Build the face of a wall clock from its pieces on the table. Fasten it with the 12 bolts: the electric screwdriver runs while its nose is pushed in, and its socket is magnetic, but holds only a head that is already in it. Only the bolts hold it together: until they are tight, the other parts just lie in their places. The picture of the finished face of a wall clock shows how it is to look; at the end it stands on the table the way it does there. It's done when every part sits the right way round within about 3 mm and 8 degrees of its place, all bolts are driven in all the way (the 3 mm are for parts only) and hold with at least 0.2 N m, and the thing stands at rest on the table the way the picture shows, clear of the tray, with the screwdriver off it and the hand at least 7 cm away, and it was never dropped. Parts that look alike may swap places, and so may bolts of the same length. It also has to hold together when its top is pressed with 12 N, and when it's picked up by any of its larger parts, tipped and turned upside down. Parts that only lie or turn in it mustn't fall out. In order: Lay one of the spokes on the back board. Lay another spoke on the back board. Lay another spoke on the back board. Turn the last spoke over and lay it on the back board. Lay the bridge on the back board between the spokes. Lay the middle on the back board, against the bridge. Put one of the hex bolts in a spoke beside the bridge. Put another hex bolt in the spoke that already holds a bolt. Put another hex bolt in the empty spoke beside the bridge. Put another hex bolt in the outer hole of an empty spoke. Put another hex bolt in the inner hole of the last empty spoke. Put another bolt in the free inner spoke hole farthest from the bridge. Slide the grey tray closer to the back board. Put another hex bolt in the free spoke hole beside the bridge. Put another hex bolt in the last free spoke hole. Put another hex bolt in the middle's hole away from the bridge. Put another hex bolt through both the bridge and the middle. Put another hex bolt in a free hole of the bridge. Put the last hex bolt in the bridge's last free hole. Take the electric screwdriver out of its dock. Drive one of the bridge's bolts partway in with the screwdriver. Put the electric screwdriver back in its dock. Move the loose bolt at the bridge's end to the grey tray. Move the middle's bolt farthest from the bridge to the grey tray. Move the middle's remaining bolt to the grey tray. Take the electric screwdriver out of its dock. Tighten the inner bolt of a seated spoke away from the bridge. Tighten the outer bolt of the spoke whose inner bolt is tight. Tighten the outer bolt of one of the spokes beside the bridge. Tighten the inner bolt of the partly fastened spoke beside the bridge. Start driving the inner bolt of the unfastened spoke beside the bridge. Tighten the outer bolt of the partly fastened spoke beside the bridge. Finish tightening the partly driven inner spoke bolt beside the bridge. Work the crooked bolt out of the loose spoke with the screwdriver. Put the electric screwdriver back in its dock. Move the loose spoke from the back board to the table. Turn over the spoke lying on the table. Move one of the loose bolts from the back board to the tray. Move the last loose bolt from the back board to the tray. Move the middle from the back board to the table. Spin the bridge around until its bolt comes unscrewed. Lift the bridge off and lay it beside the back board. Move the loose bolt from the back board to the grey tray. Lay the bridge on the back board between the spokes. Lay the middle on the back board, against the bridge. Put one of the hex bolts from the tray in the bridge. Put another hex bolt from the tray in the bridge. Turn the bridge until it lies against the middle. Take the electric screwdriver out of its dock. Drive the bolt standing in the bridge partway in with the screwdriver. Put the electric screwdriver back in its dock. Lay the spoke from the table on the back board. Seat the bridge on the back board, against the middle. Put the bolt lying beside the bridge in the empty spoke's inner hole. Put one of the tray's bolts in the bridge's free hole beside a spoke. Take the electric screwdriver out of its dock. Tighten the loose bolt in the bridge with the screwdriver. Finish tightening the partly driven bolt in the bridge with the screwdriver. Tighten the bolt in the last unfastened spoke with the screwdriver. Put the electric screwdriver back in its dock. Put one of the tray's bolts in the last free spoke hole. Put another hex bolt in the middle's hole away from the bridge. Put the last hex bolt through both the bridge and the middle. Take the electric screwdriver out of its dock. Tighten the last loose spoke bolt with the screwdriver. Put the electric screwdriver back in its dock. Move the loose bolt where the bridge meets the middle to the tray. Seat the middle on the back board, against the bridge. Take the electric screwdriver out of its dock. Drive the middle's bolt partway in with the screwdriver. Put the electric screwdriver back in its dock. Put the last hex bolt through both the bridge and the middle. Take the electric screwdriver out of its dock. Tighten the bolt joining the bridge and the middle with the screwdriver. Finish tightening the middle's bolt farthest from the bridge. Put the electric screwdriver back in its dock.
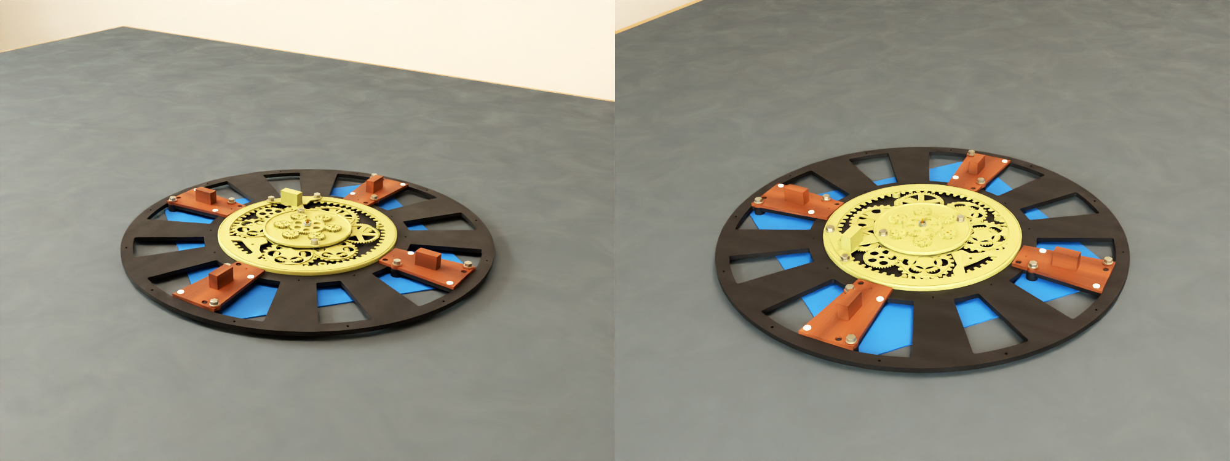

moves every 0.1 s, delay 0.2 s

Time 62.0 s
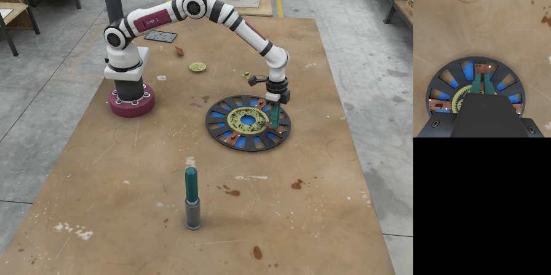C543 R563689466511599491447498415007

hold
hold
hold
hold
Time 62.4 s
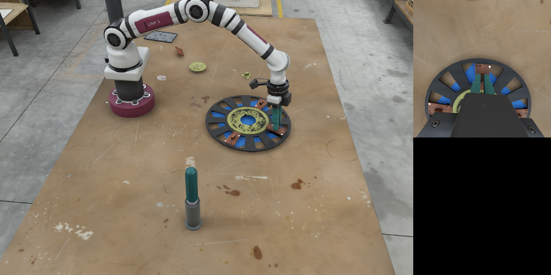C543 R564692467512599491447499415007

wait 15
R500501500
R501502499
R502503499
R502502499
R501501500
hold
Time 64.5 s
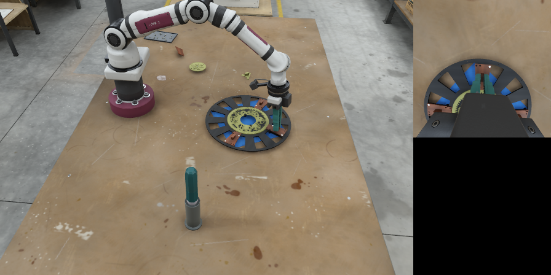C543 R564693467512599491447499415007

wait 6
R500501500
R500503500
R500503500
R500503500
